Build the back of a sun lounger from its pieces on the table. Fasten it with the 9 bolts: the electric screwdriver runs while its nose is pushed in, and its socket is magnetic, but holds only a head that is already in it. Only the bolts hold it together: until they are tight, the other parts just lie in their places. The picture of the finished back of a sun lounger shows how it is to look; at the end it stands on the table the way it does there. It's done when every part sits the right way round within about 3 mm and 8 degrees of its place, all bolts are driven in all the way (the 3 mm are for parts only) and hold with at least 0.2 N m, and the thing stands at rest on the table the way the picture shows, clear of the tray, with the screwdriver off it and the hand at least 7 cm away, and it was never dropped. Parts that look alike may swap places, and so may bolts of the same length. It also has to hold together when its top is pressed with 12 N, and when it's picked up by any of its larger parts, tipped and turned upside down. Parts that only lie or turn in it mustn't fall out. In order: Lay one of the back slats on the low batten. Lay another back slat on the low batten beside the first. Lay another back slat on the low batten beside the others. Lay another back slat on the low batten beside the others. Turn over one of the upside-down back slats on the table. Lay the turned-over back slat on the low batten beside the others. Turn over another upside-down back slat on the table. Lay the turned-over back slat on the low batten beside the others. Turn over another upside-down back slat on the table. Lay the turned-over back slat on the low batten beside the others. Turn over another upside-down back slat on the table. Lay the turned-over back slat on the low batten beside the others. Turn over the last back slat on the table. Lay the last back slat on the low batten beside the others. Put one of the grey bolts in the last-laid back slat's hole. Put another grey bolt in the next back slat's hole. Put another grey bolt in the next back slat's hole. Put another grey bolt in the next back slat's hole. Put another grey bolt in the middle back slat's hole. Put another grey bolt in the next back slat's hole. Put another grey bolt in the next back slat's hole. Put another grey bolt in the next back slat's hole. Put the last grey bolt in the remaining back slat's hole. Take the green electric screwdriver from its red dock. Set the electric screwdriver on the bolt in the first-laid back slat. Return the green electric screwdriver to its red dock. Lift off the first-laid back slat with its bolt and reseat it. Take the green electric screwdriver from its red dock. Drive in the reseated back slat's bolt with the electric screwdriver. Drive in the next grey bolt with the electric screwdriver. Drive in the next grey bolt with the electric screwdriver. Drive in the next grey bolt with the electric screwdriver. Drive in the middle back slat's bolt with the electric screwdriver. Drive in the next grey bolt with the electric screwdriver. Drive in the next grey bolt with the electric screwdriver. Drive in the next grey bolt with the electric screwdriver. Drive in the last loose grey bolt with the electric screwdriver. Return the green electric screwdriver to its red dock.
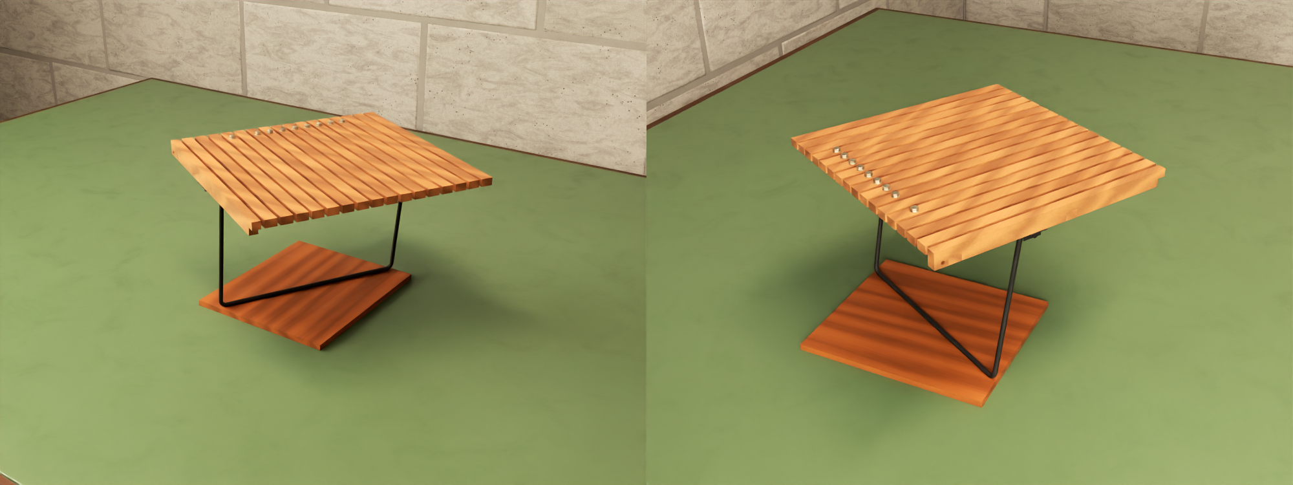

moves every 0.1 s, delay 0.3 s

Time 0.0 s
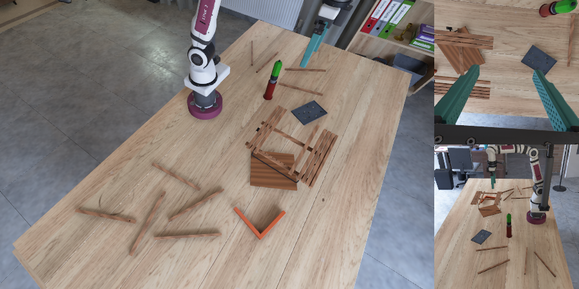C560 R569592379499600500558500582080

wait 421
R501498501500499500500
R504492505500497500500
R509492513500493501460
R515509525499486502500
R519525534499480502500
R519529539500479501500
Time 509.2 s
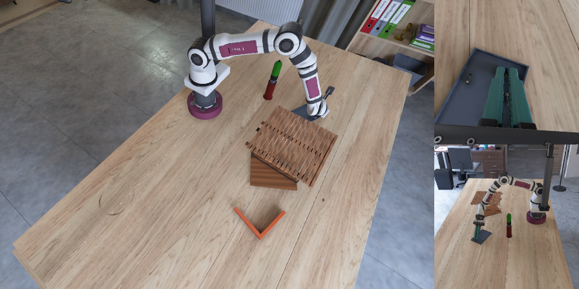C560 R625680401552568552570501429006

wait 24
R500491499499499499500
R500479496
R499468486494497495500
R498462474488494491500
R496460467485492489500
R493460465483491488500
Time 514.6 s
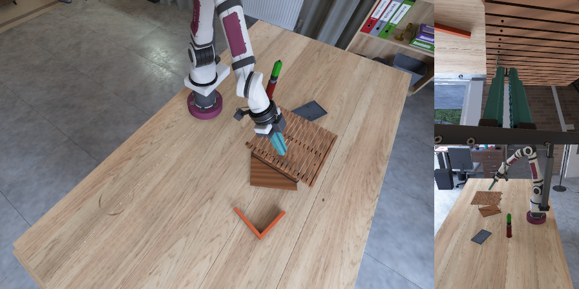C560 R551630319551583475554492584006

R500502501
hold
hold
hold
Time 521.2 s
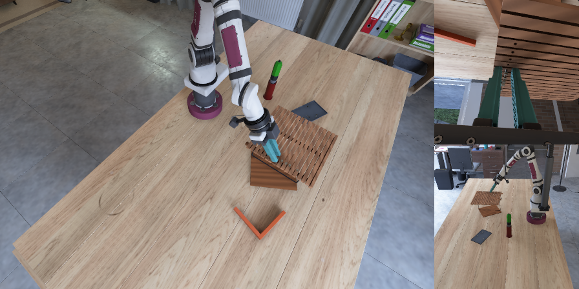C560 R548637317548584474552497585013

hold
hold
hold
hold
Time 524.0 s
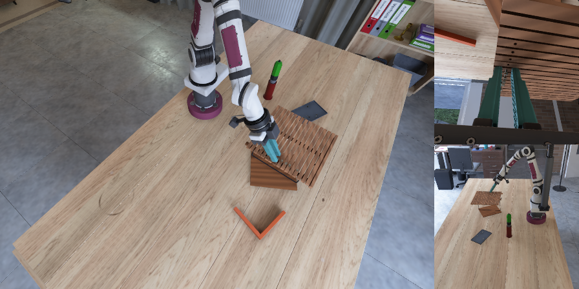C560 R548637317548584474552497585013

hold
hold
hold
hold
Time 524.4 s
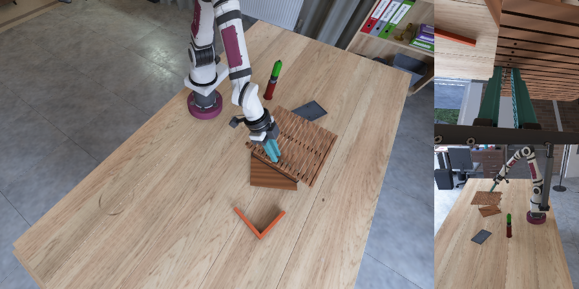C560 R548637317548584474552497585013

hold
hold
hold
hold
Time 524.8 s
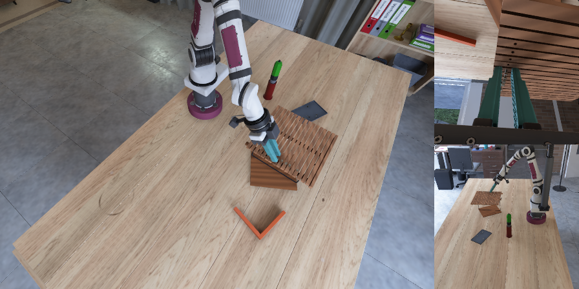C560 R548637317548584474552497585013

hold
hold
hold
hold
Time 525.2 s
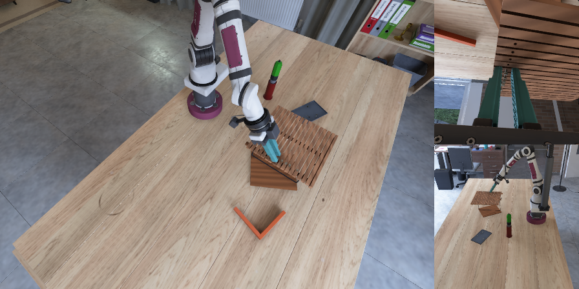C560 R548637317548584474552497585013

hold
hold
R502492503500498500500
R506482507500496501511
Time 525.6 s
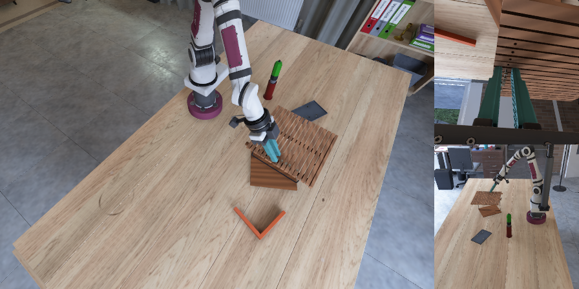C560 R548637317548584474552497585013

R520483515499490502500
R536490524499483503500
R543494530498479504500
R543495534498478505500
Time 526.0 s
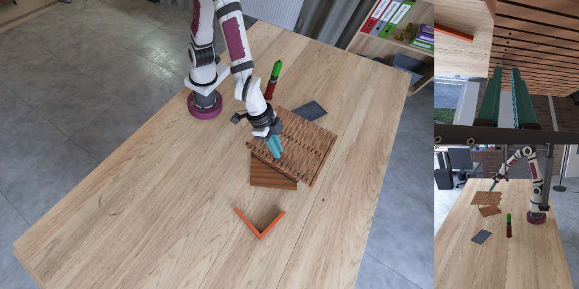C560 R549634319548584475549497587013

R541495535498478505500
R540495536497478505500
R539496539497478505500
R537497541497479505500
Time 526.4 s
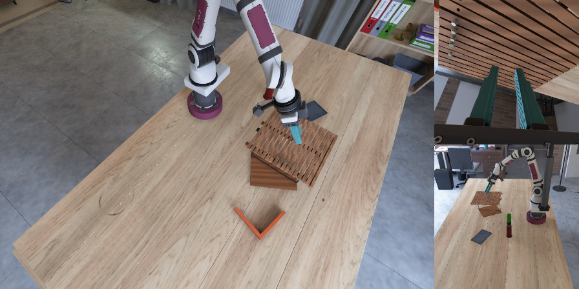C560 R568630333547587488519503598024

R536500543496479505500
R535505544496479506500
R533514542497480508500
R529521540497481509500
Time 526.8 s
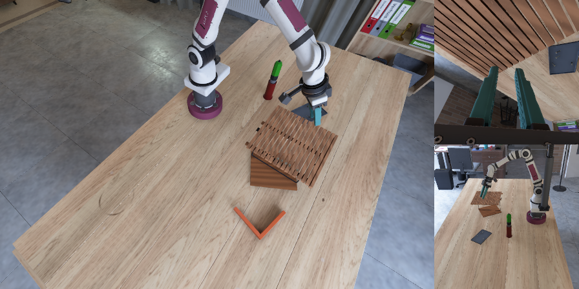C560 R585628350541591497487509599024

R524529538497483509500
R519536536498485509500
R515541532498487510500
R512544528498489510500
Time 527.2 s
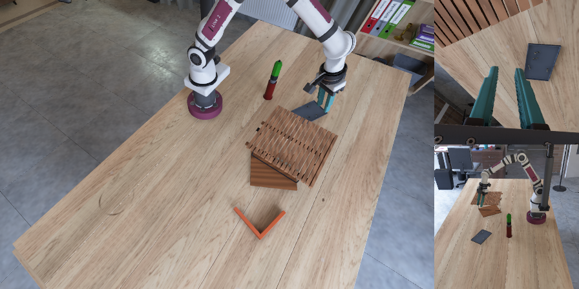C560 R598635368529596501458511590024

R509546527499490510500
R507547527498490509500
R504545524498491508500
R501542520498492507500
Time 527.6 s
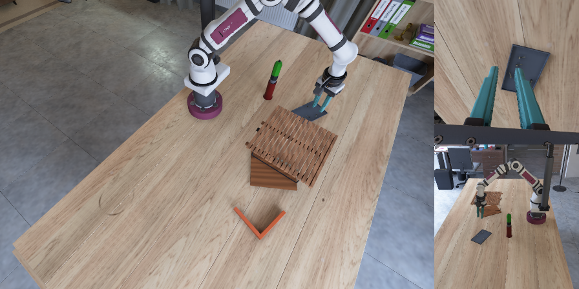C560 R604653381512599502440506580024

R499529512499495504500
R499515504
R500506500
hold
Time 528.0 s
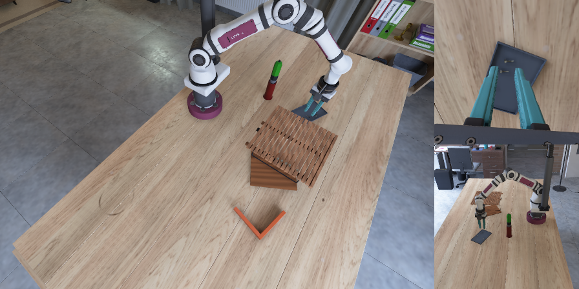C560 R605672391499600499430500572024

hold
hold
hold
hold
hold
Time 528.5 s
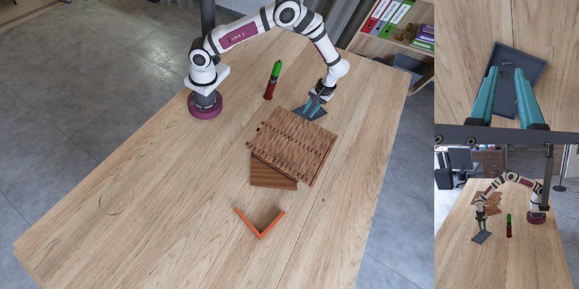C560 R605674391500600499430500571024

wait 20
R500504500
R500511500500502500500
R501514501
R501512501500502500500
R500508500
R499505500
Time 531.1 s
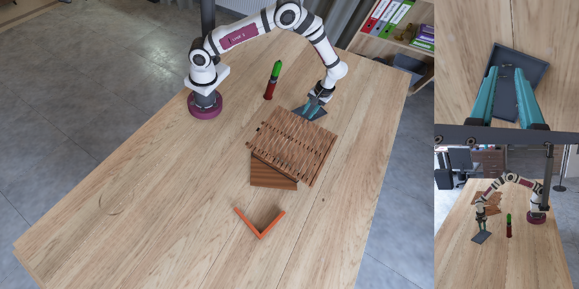C560 R605677391499600499431500573024

R499504500
hold
R500501500
hold
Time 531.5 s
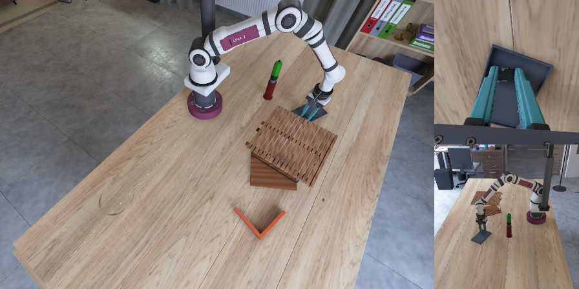C560 R605680391499600499432500573024

R500501500500500500488
hold
R500500500
hold
hold
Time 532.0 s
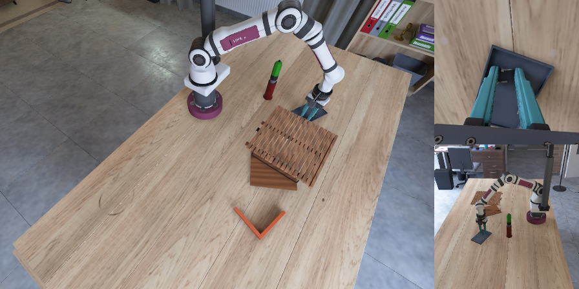C560 R605681391500600499432500573024

hold
R500500500500500500495
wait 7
R501497501500502500500
R504489503500506500500
R508486507500514500500
R514492514500526500500
R520498518500534500500
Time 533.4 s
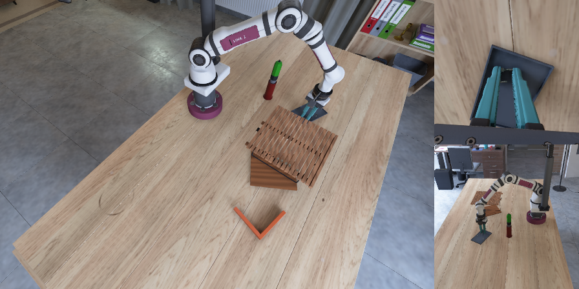C560 R606681391500600499433500574016

R521501519500537500500
R519502517501535499500
R517503514501529499500
R513506511500521499500
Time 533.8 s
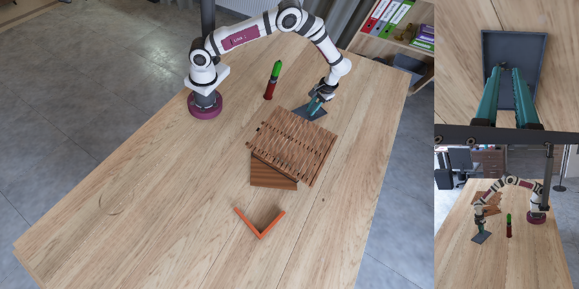C560 R612677397499600499463501593016

R506508506500510499500
R502508501
R500506499
R500503500500500500500
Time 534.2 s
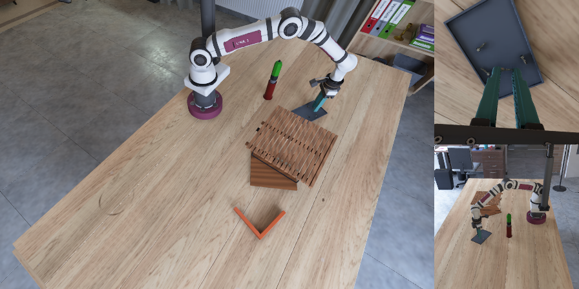C560 R619678403498600499507501600016

R500502500
R500501500500500500515
R500500500500500500508
hold
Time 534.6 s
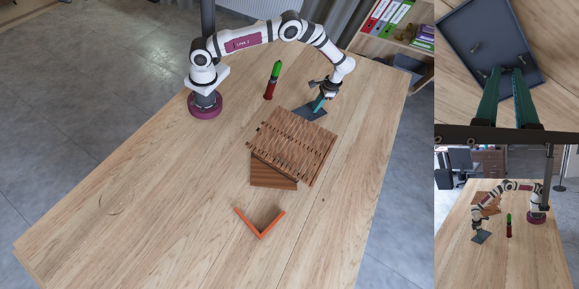C560 R619681403499600500509500600016

hold
hold
hold
R500497500501502500500
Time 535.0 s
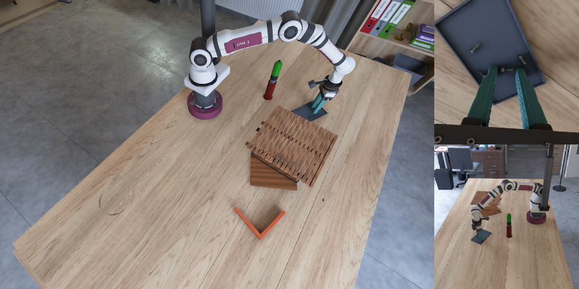C560 R619681403499600500509501600024

R500490499504507500500
R500487498507514500489
R499492498512523501500
R499496498516529502500
R499497497517531504500
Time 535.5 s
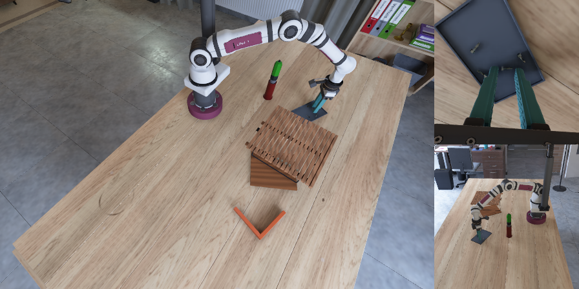C560 R619679403499600502514498599024

R498497497518532507500
R499498497518531509500
R499498497518530510500
R499497497518529512500
